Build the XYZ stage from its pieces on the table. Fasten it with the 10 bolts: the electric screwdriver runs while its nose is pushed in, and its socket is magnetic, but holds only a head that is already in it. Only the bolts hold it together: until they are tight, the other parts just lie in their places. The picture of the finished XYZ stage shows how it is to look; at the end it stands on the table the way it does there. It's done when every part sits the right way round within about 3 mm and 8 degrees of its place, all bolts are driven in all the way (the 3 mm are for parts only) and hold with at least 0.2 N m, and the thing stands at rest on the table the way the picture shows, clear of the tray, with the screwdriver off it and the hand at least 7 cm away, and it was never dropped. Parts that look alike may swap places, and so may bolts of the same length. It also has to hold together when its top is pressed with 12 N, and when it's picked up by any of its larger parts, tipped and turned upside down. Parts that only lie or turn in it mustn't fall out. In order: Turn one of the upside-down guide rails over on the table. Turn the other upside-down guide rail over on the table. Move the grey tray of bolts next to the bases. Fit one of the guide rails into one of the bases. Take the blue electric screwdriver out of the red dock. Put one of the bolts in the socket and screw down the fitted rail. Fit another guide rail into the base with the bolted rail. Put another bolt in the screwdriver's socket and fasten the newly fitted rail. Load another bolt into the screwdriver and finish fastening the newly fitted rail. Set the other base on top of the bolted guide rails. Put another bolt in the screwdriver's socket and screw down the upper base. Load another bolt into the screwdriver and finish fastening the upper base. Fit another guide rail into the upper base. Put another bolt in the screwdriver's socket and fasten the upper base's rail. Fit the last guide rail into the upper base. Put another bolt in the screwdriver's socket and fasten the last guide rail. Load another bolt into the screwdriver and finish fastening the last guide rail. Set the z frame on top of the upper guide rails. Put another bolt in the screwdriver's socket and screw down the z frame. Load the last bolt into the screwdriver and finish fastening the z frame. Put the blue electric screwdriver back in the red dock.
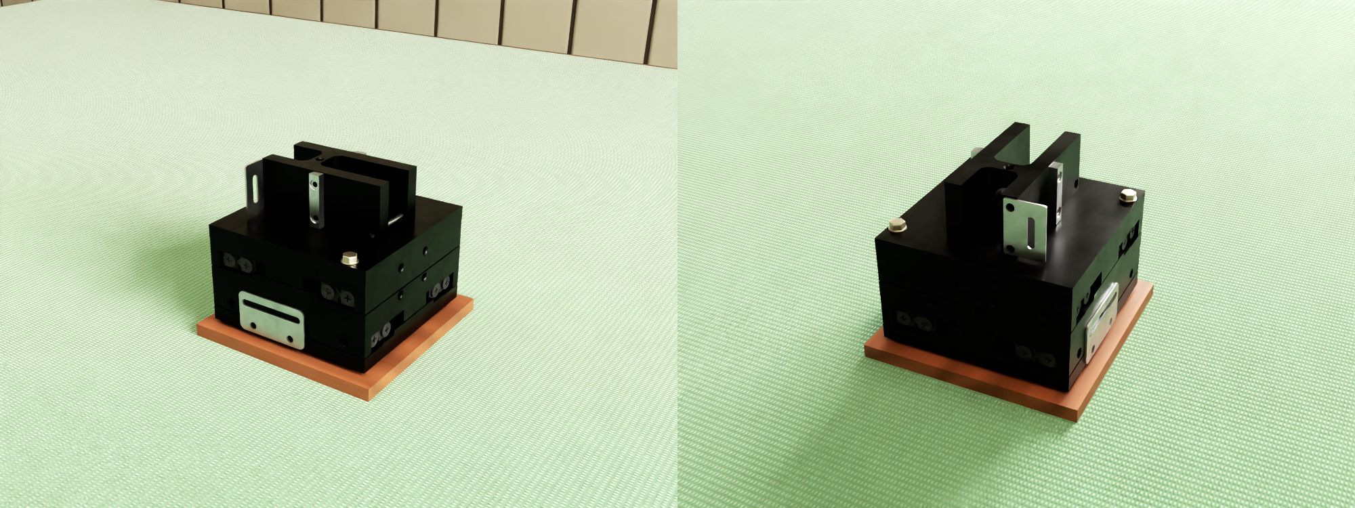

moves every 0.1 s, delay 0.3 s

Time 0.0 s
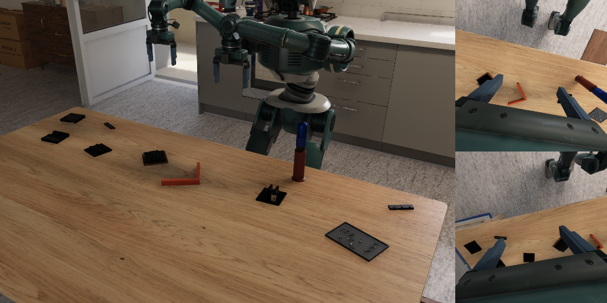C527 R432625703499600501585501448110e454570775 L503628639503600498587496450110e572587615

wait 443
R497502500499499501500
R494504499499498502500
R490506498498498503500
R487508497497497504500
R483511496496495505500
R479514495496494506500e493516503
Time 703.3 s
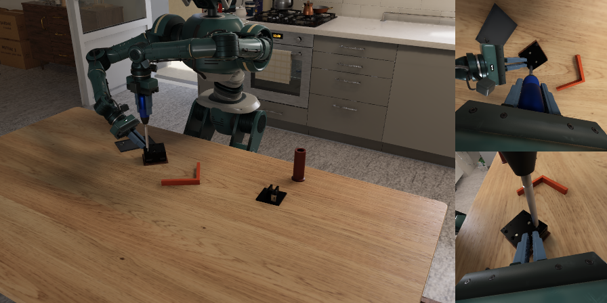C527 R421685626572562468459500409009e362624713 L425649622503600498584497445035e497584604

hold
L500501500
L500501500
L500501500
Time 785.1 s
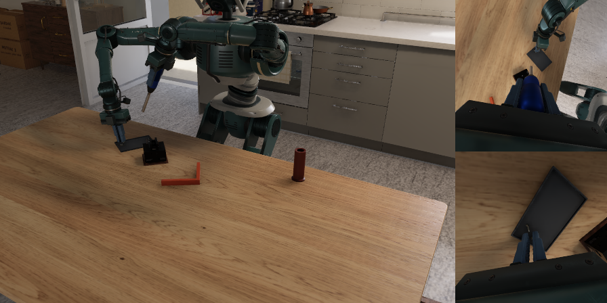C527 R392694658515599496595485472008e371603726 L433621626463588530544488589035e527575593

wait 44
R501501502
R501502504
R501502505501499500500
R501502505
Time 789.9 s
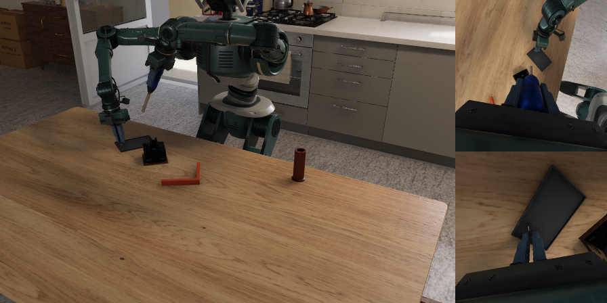C527 R392694658516599495594484471008e371603727 L433621626463588530544488589035e527575593

R502503504
R501505503
R501505501
R500504500
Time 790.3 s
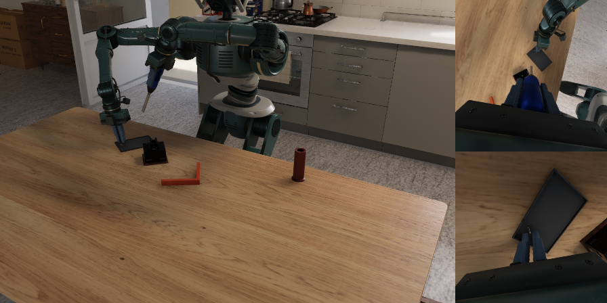C527 R392695660516599496595484472008e371603728 L433621626463588530544488589035e527575593

R500503500
R500502500
R500502500
hold
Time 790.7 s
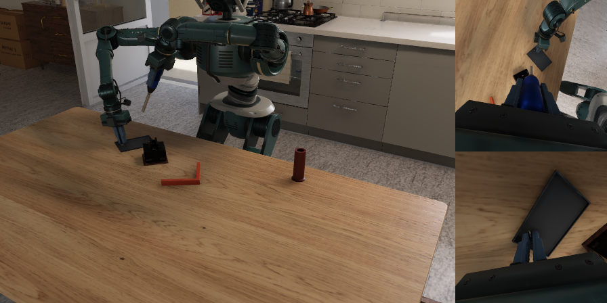C527 R393697660516599496595484472008e371604727 L433621626463588530544488589035e527575593

R500500500
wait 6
R499500500500500500503
R499500500500500500503
R499500500500500500496
hold
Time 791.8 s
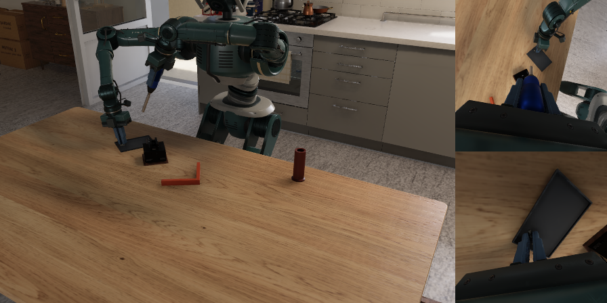C527 R393697660516599496595484472008e371604727 L433621626463588530544488589035e527575593

hold
hold
R499500501
R497500501
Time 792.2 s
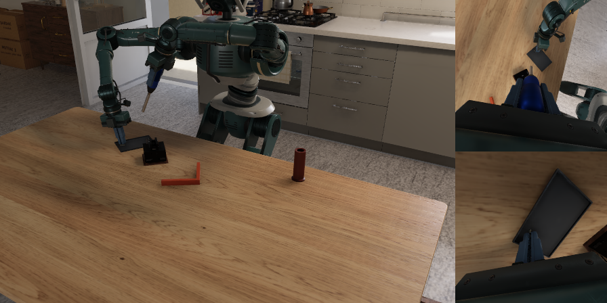C527 R393697660516599496595484472003e371604727 L433621626463588530544488589035e527575593

R497500501500500502500
R498501501501500506500
R499502500503500509500
R500502500504500511500
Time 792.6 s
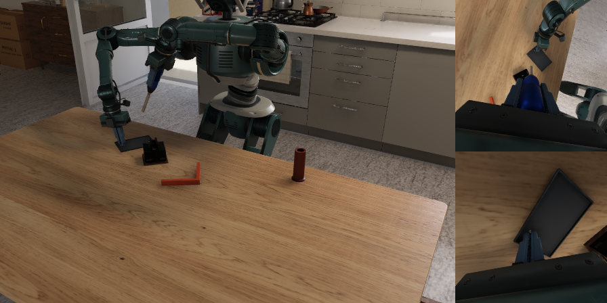C527 R392697661515599496595485472003e371604728 L433621626463588530544488589035e527575593

R500501500503500510500e501500490
R500501500501500506500 Le500500500
Re500502500
R500500500500500500495 Le500496499
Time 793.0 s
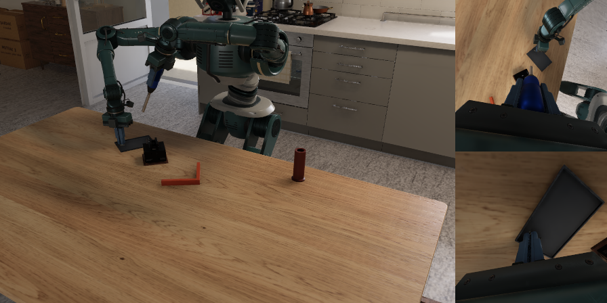C527 R391698661502600500596498471003e371603724 L433621626463588530544488589035e527575593

R500501501e500504502
Le500497500
Re500503502
Le500497499
